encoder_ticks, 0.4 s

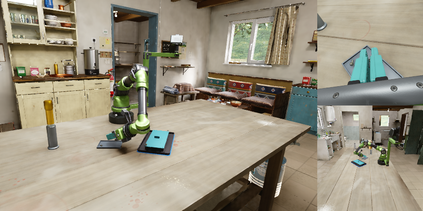R joints 5 59 -18 82 -59 112 -69, 296 -213 43, -83 -32 -45, -36 93 0, 8. Camera 1120 -569 438, -76 60 -25, 61 79 3
2104,2720,1848,2983,1374,3324,1264,8

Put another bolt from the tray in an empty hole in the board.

2073,2594,1880,3063,1385,3221,1282,0
